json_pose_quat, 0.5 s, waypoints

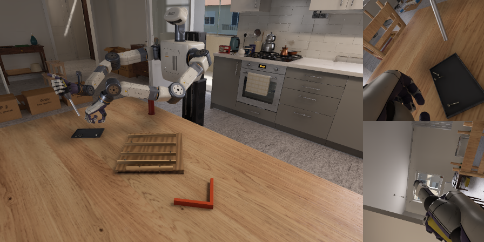R 819 -75 283, 33 78 53, 93 -35 -6, 0, tips 68 94 80, 21 43 84, 5 41 81, -11 39 78, -29 45 75. L 745 112 82, 0 0 -100, -83 56 0, 4, tips 17 -33 106, 18 -61 108, 6 -43 74, -10 -40 66, -22 -39 59. Base. Camera 1121 1095 564, -64 -64 -43, -71 70 1
{"right": {"position": [0.819, -0.075, 0.283], "rotation": [0.509, -0.414, -0.256, -0.710], "gripper": 0.000, "thumb": [0.068, 0.094, 0.080], "index": [0.021, 0.043, 0.084], "middle": [0.005, 0.041, 0.081], "ring": [-0.011, 0.039, 0.078], "little": [-0.029, 0.045, 0.075]}, "left": {"position": [0.745, 0.112, 0.082], "rotation": [0.001, -0.467, 0.884, -0.001], "gripper": 0.004, "thumb": [0.017, -0.033, 0.106], "index": [0.018, -0.061, 0.108], "middle": [0.006, -0.043, 0.074], "ring": [-0.010, -0.040, 0.066], "little": [-0.022, -0.039, 0.059]}, "base": [0.000, 0.000, 0.000]}

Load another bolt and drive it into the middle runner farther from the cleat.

{"right": {"position": [0.819, -0.076, 0.282], "rotation": [0.508, -0.416, -0.256, -0.709], "thumb": [0.065, 0.095, 0.081], "index": [0.021, 0.042, 0.080], "middle": [0.005, 0.041, 0.075], "ring": [-0.011, 0.040, 0.073], "little": [-0.029, 0.045, 0.074]}, "left": {"position": [0.745, 0.110, 0.078], "rotation": [0.001, -0.459, 0.888, -0.001], "gripper": 0.003, "thumb": [0.017, -0.034, 0.106], "index": [0.018, -0.060, 0.108], "little": [-0.021, -0.039, 0.059]}}
